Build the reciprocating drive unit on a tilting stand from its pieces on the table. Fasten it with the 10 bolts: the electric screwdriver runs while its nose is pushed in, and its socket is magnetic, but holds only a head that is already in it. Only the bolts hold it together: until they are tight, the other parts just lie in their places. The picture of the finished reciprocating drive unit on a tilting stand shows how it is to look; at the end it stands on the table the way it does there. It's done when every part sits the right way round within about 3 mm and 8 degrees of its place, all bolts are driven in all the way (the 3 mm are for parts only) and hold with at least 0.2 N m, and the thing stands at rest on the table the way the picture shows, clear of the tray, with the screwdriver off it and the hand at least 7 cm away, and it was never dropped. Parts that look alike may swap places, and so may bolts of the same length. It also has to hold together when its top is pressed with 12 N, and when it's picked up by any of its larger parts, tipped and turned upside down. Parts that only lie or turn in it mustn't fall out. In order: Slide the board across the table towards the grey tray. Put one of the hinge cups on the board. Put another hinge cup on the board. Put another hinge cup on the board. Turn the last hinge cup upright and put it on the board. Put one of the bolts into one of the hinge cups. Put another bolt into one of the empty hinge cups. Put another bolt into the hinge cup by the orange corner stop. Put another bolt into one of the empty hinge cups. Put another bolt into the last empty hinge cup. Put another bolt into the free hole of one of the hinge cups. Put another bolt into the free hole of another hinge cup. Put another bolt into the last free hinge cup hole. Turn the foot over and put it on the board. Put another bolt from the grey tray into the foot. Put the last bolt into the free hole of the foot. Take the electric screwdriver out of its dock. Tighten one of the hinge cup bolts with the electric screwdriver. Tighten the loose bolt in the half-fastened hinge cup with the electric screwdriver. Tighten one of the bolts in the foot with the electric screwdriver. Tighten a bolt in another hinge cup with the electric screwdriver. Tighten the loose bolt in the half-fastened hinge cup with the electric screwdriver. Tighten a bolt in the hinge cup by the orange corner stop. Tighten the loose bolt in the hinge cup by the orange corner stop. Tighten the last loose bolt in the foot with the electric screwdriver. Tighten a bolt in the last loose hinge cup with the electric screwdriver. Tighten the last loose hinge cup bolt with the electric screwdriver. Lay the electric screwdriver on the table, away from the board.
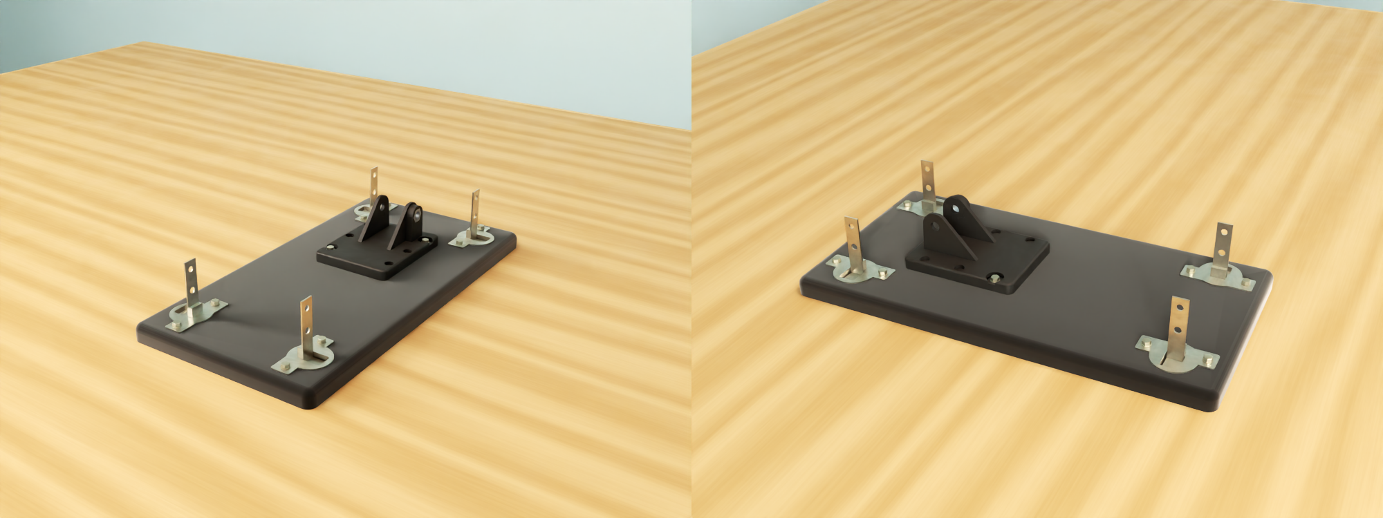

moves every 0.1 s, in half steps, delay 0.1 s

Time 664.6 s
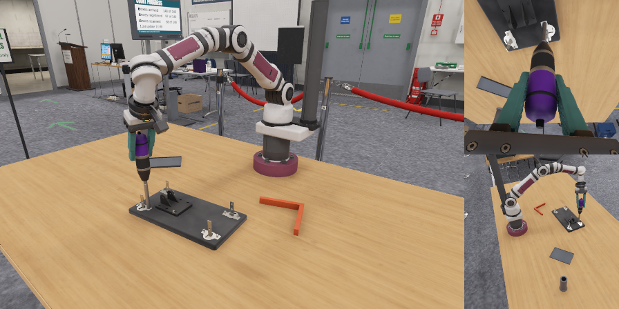C522 R437574431475591534422502437036

hold
R500506500
hold
hold
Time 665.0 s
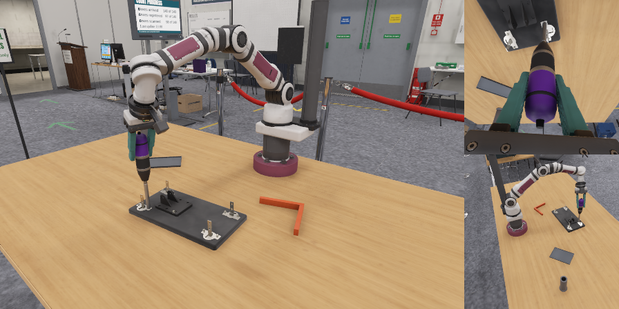C522 R437574431475591533422502437036

hold
hold
hold
hold
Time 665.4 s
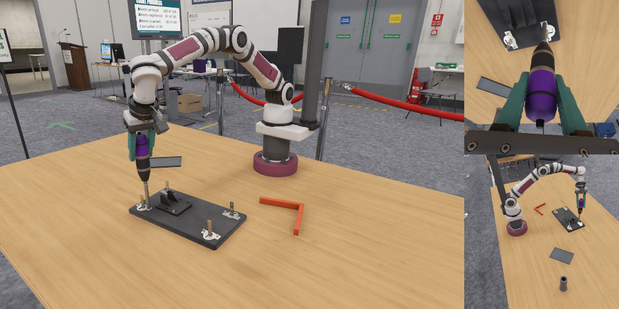C522 R437574431475591534422502437035

hold
R500504500
hold
hold
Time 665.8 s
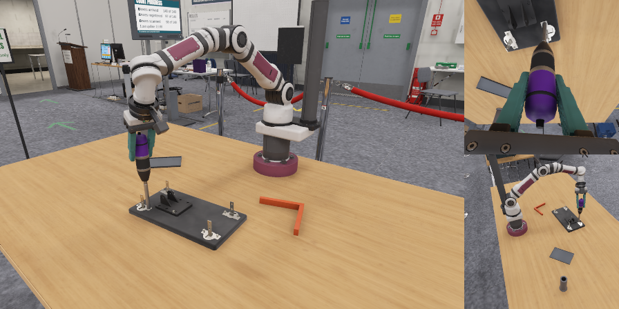C522 R437574431475591534422502437036

R500506500
hold
hold
hold
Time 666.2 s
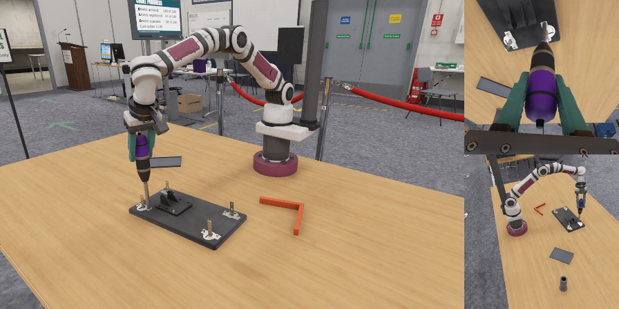C522 R437574431475591534422502437036

hold
hold
hold
R500506500
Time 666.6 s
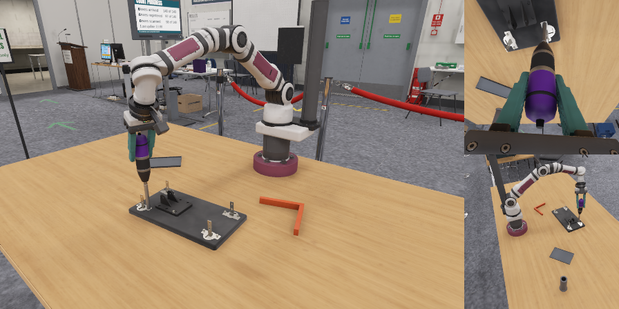C522 R437574431475591533422502437036

hold
hold
hold
R500506502
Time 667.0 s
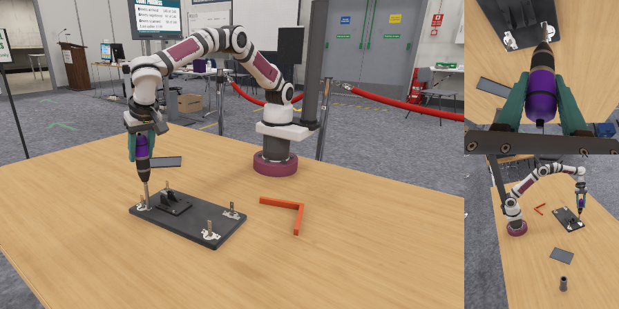C522 R437574431475591534422502437036

hold
hold
hold
hold
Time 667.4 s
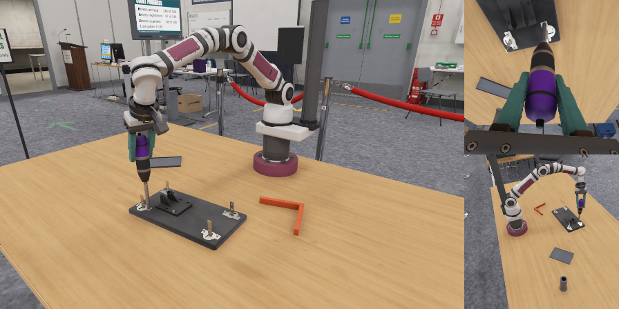C522 R437574431475591533422502437036

hold
hold
hold
hold
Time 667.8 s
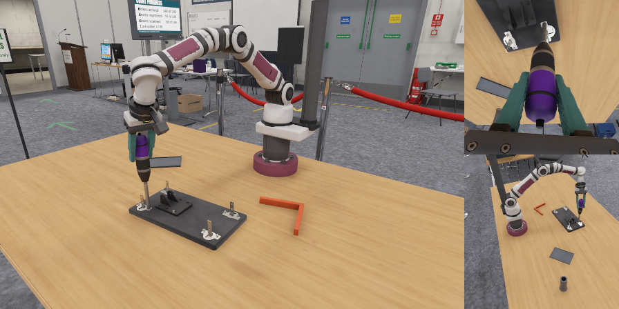C522 R437574431475591533422502437036

hold
hold
hold
hold
